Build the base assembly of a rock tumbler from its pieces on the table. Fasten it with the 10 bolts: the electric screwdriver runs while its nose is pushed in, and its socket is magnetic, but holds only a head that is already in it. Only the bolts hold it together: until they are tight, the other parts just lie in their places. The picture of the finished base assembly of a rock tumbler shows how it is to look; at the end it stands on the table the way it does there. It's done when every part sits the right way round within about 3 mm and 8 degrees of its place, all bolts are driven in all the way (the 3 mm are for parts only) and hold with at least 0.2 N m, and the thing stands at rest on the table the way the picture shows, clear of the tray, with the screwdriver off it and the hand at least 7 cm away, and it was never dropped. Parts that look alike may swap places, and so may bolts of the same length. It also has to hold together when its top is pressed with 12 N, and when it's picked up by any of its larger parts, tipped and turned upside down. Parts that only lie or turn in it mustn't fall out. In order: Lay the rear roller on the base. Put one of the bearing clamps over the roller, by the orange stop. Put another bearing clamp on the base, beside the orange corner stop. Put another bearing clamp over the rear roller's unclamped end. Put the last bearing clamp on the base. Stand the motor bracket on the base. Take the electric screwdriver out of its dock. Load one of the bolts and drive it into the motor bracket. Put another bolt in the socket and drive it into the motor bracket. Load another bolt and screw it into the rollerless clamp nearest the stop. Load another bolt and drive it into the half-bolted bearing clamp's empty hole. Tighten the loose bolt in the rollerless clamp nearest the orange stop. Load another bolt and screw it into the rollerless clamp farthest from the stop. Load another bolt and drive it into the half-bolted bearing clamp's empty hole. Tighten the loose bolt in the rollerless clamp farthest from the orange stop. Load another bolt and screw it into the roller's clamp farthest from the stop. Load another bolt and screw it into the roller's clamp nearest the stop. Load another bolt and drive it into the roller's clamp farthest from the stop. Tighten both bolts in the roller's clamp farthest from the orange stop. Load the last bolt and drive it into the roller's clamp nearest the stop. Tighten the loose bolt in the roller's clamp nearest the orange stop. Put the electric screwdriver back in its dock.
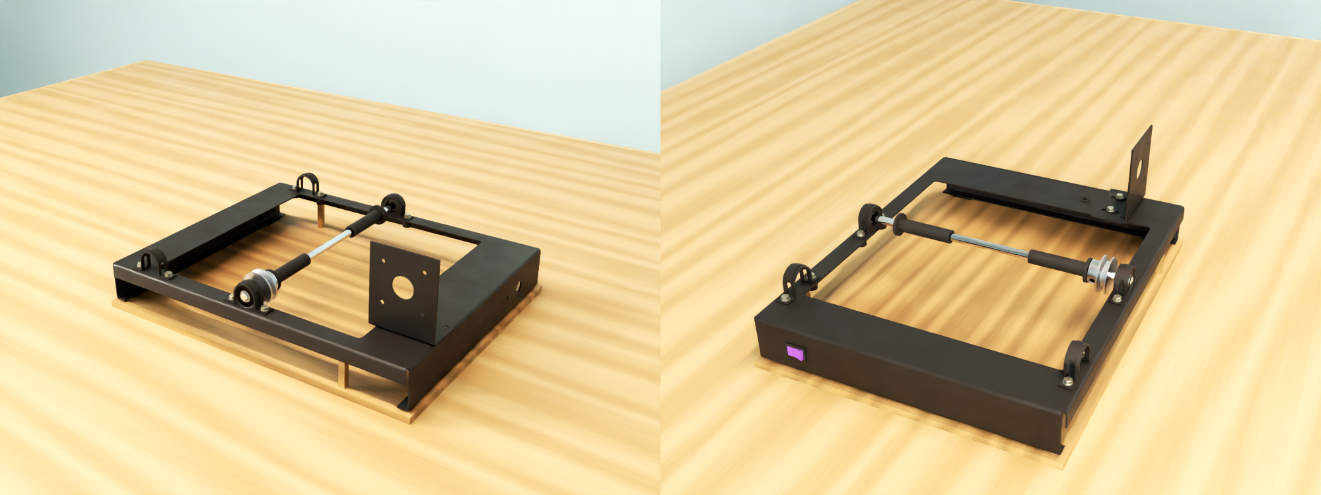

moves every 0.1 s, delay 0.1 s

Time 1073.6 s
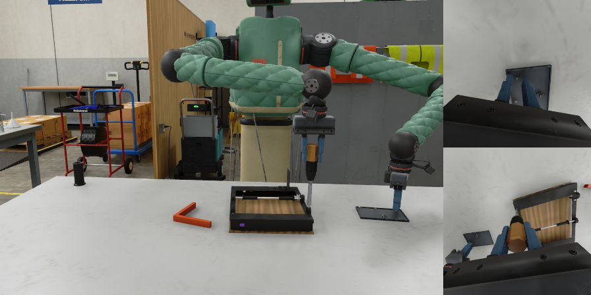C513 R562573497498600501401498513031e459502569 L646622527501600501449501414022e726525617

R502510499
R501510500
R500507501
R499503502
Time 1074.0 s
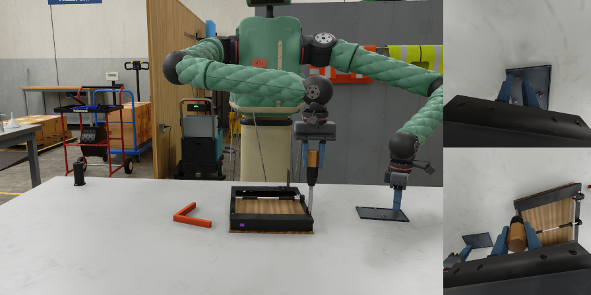C513 R563578497498600501401498513031e460504569 L646622527501600501449501414022e726525617

hold
hold
hold
hold
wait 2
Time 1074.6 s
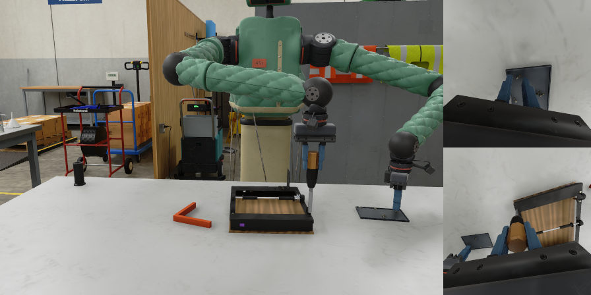C513 R563578497498600501401498513031e460505569 L646622527501600501449501414022e726525617

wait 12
R500498501
R500500501
R500501502
R500500503
R499500503
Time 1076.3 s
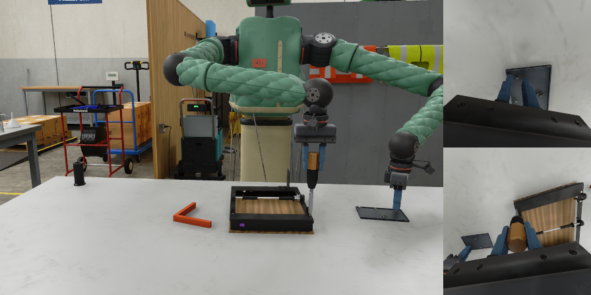C513 R563578497498600501401498513031e461505569 L646622527501600501449501414022e726525617

hold
R498500502
R497500502
hold
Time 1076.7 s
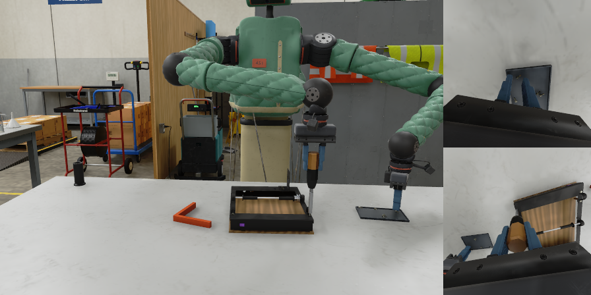C513 R563578497499600500401499513031e460505569 L646622527501600501449501414022e726525617

R498499501
R499499500
hold
R500499502
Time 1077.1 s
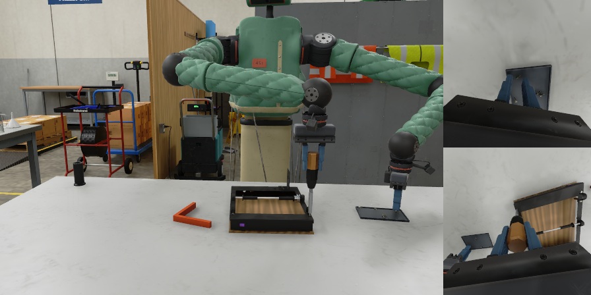C513 R563578497499600501401499513031e460505569 L646622527501600501449501414022e726525617

hold
hold
R499499503
hold
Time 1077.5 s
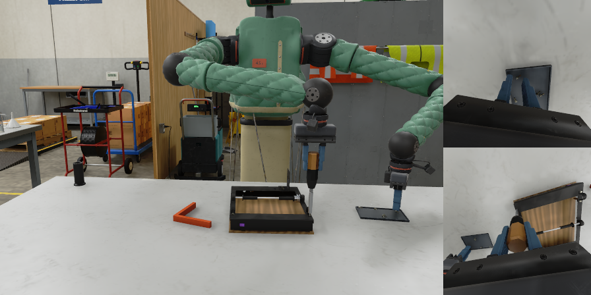C513 R563578497498600501401498513031e460505569 L646622527501600501449501414022e726525617

R498499502
R497499501
R497499500
R498499500
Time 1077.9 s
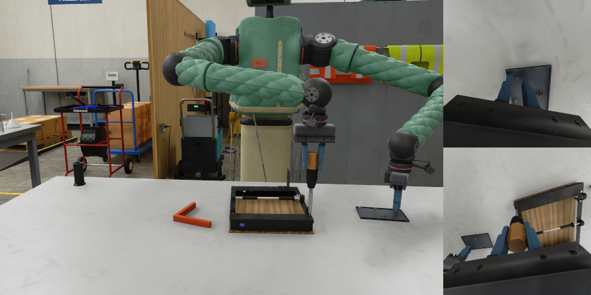C513 R563578497499600501401499513031e460505570 L646622527501600501449501414022e726525617

R500499500
hold
R501499501
hold
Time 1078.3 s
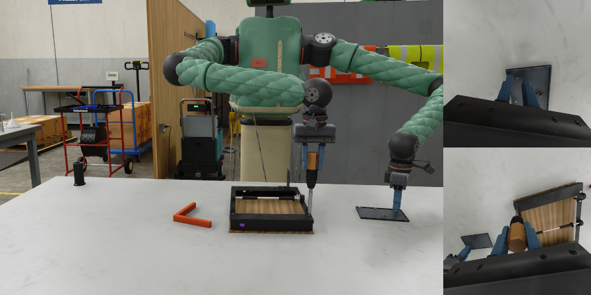C513 R563578497498600502401498513031e461505569 L646622527501600501449501414022e726525617

R500499502
R499499503
R498499503
R497498503
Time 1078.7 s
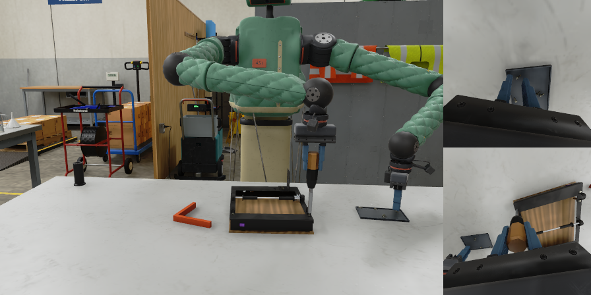C513 R563578497498600501401498513031e460505569 L646622527501600501449501414022e726525617

R497499502
R498499501
R499499500
R499499500
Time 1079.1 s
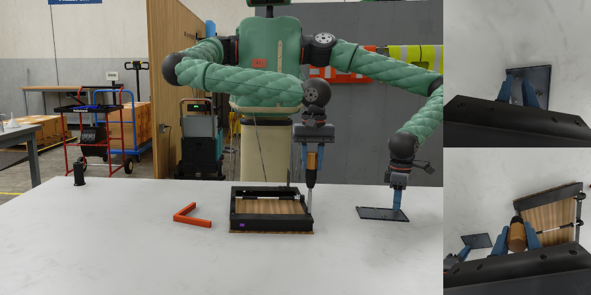C513 R563578497499600501401499513031e460505570 L646622527501600501449501414022e726525617

R500499500
R500499501
hold
hold
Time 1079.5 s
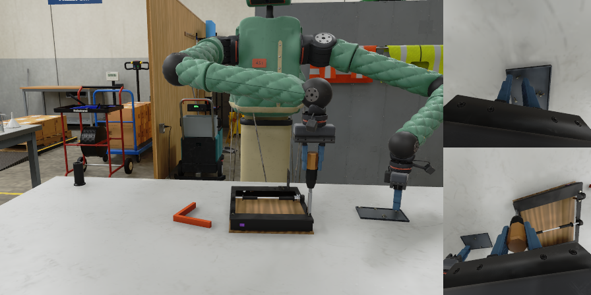C513 R563578497498600502401498513031e460505569 L646622527501600501449501414022e726525617

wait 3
R499498501
R500496501
R500495501
R500494501
R500495501
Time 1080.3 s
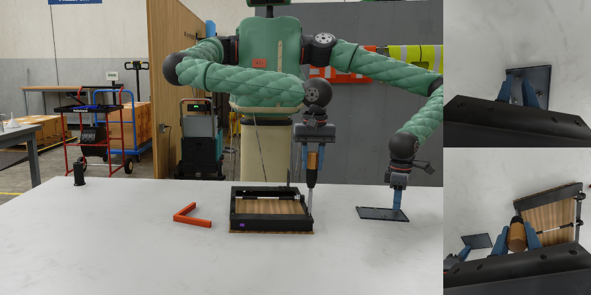C513 R563578497498600501401498513031e460505569 L646622527501600501449501414022e726525617

hold
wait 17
R499498501
R500500501
R500502502
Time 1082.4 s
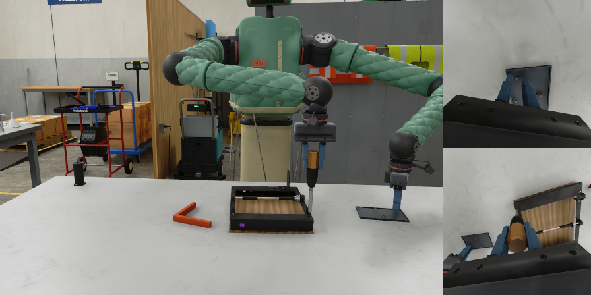C513 R563578497498600501401498513031e460505569 L646622527501600501449501414022e726525617

R500502502
R499500502
R499500503
R498500503
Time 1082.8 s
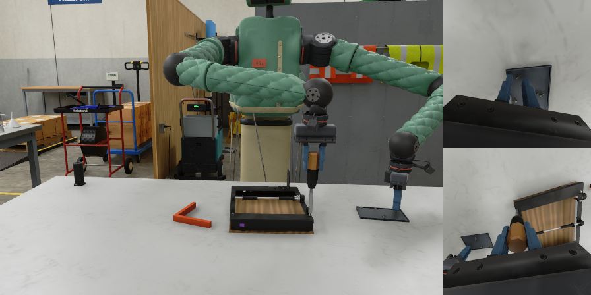C513 R564578497498600501401498513031e460505569 L646622527501600501449501414022e726525617

R497500502
R497500501
hold
R498499500
